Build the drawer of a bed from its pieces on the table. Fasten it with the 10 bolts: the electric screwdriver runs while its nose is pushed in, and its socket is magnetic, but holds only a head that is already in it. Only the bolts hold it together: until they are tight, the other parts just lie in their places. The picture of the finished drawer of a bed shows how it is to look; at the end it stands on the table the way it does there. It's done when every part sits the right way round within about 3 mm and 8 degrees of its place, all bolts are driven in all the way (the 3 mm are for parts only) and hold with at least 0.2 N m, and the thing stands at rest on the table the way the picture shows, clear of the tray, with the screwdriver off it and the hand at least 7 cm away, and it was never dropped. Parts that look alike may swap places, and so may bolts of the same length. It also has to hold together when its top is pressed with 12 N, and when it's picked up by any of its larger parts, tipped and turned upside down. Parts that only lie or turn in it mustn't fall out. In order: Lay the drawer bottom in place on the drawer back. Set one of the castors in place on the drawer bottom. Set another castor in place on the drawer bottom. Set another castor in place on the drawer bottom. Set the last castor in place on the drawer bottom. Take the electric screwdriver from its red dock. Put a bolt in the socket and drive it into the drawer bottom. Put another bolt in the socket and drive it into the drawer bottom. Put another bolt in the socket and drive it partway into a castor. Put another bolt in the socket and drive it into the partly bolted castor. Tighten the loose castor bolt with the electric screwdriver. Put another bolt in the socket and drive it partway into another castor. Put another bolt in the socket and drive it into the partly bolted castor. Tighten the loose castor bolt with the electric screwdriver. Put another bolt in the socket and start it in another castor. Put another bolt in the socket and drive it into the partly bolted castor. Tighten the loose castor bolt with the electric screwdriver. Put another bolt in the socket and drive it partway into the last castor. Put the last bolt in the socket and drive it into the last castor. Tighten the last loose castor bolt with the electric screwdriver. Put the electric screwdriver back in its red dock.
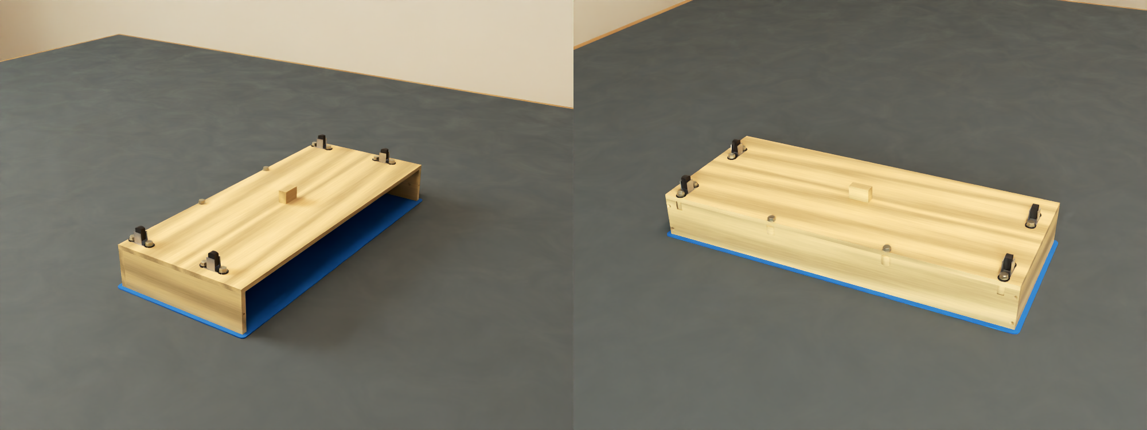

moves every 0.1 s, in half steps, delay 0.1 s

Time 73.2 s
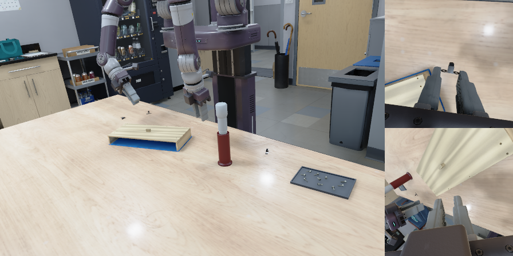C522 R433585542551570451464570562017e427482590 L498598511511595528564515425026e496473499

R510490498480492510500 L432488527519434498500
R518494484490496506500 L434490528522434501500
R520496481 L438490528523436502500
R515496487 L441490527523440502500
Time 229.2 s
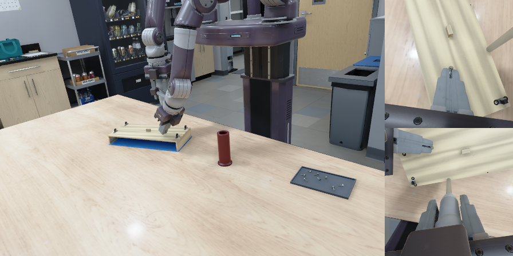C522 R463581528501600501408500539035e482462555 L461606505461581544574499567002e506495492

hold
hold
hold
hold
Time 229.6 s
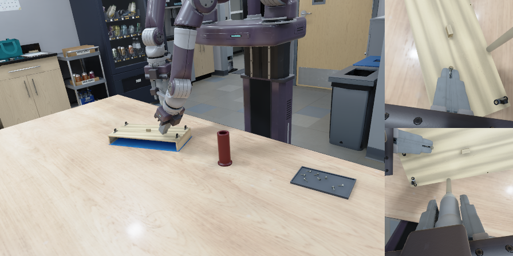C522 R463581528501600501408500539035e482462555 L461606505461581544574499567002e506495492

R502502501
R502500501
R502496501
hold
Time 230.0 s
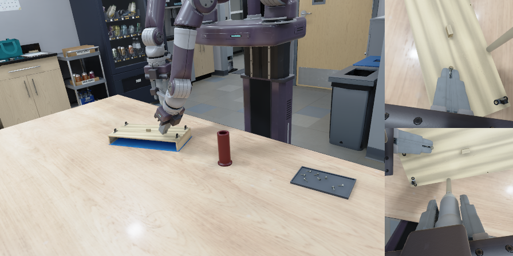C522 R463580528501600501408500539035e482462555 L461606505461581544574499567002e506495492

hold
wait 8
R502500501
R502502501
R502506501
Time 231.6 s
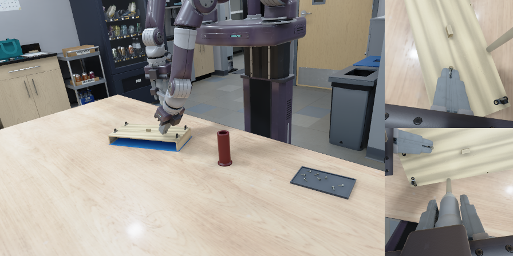C522 R463581528500600501408500539035e482462555 L461606505461581544574499567002e506495492

hold
R504506502500502500500
hold
hold
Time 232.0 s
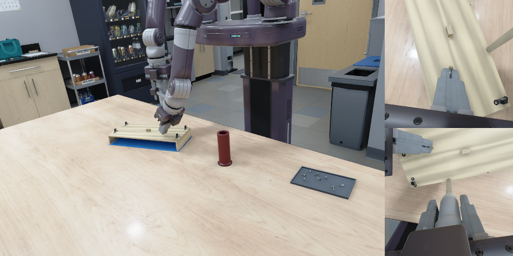C522 R463581528500600501408500539035e482462555 L461606505461581544574499567002e506495492

R501506503
hold
hold
R504506502
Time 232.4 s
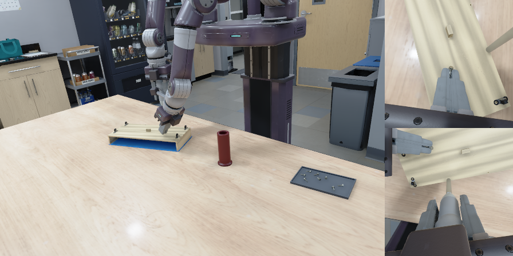C522 R463581528500600501408500539035e482463555 L461606505461581544574499567002e506495492

hold
hold
R501506503498502499500
hold
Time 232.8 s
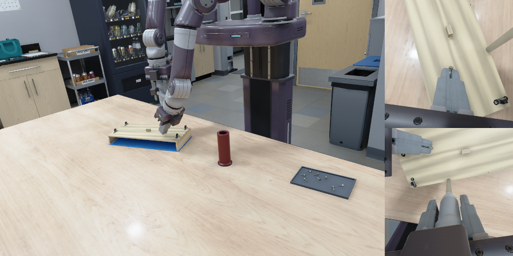C522 R463582528500600501408500540035e482463555 L461606505461581544574499567002e506495492

hold
R504506502
hold
hold
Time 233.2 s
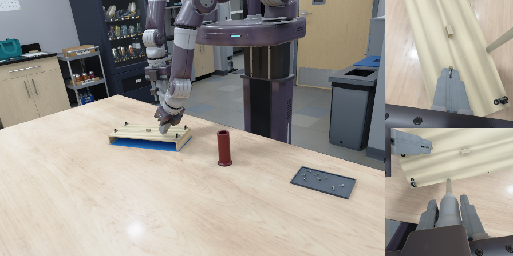C522 R463582528500600501408500540035e482463555 L461606505461581544574499567002e506495492

hold
hold
R504508502
R504506502500502500500
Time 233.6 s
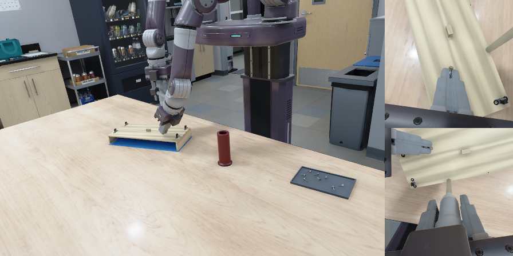C522 R463582528500600500408500540035e482463555 L461606505461581544574499567002e506495492

R503506504
hold
hold
hold
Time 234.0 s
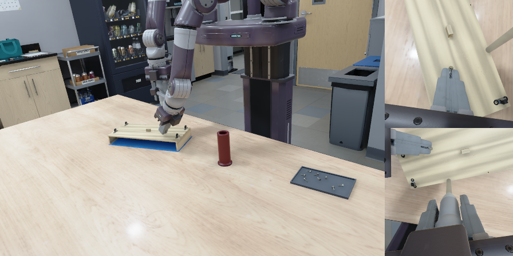C522 R463582528500600500409500541035e482463555 L461606505461581544574499567002e506495492

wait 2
R503508504
hold
R503506504500502500500
hold
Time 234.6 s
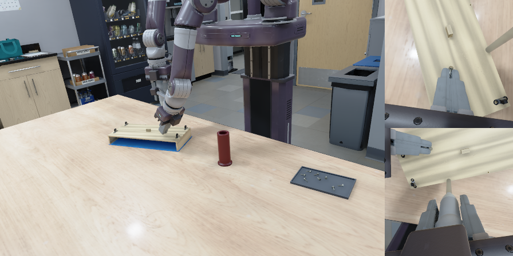C522 R463582528500600500409500541035e482463555 L461606505461581544574499567002e506495492

hold
hold
hold
hold
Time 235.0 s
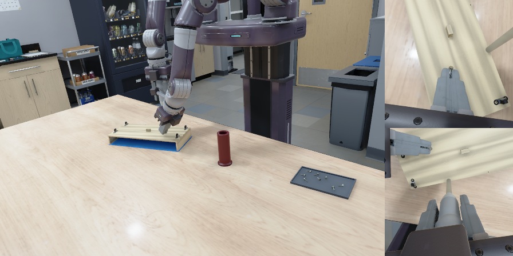C522 R463582528500600500409500542035e482463555 L461606505461581544574499567002e506495492

Re475490464
hold
R502508501
hold
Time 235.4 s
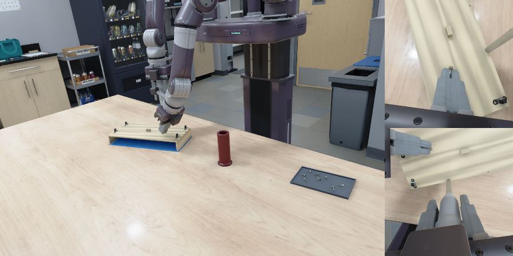C522 R463582528500600500409500542035e479460551 L461606505461581544574499567002e506495492

hold
hold
L502502501
L502510496
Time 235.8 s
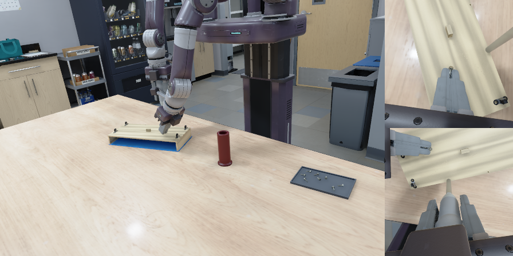C522 R463582528500600500409500542035e479461551 L461606505461581544574500567002e506495492

L503512495
R502504501 L503508499
R502502501 L502504501
R504498502
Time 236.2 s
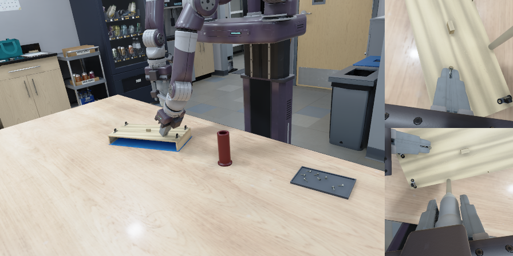C522 R463582528500600501409500542035e479461551 L461608505461581544574499567002e507497491

R503494504
R504488502
R502482501
R502474501
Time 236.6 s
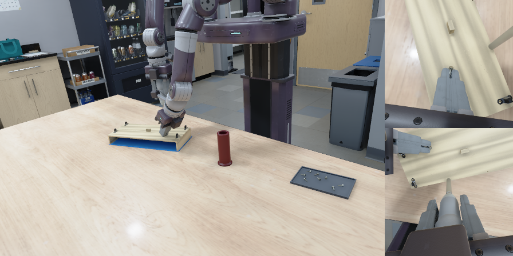C522 R463581528500600500409500542035e479459551 L461608505461581544574499567002e507497491

R502478501
hold
R502496501
hold
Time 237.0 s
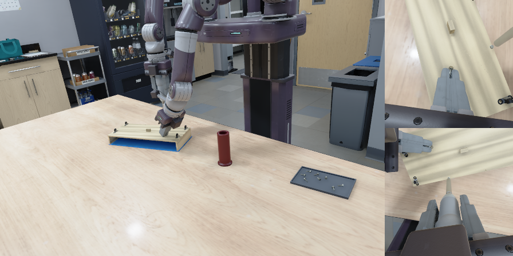C522 R463577528500600500409500542035e480456552 L461608505461581544574500567002e507497491

hold
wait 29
R502496501
R501492498497502496500
R500486496494508493500 L504500502
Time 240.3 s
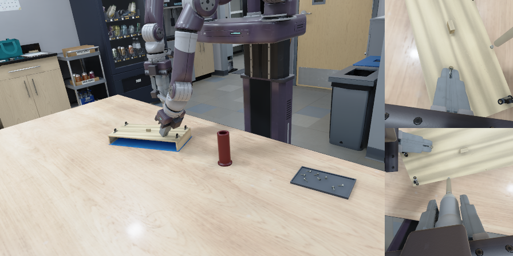C522 R463577528501600500409500542035e480456552 L461608505461581544574500567002e507497491

R497478492490514489500 L504498502
R497470488485516484500 L504494502
R499464484481518480500 L504482502
R501462483480522477500 L510472498
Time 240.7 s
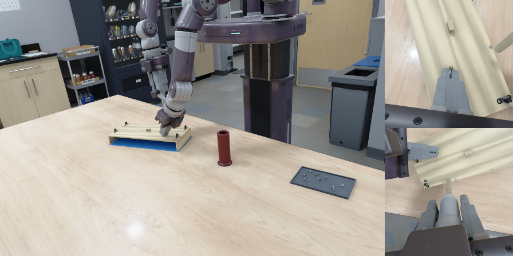C522 R462572525510599491415514550035e478454556 L462608505461581544574499567002e507497491

R502462481478522476500 L523466489
R501466478478520476500 L537460478502500501500
R501468478481516475500 L551462467504500502500
R500472480482514476500 L562464458505502504500
